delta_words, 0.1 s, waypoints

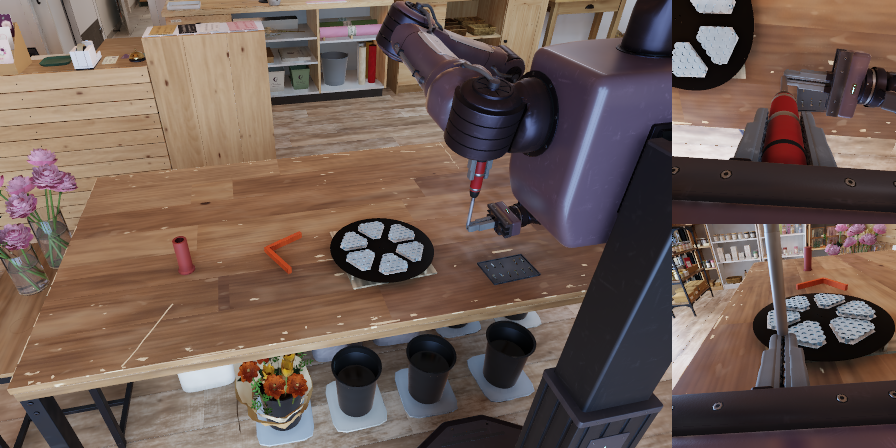R 376 763 1066, -97 13 -19, -20 -1 98, 2. L 366 592 1064, -1 100 0, 98 1 20, 29. Base. Camera 1644, -1 58 82, 100 1 0

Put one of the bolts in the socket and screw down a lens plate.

R right 1 up 1 tipnear 1 open 8 L down 1 tipright 1 close 29 B500499500
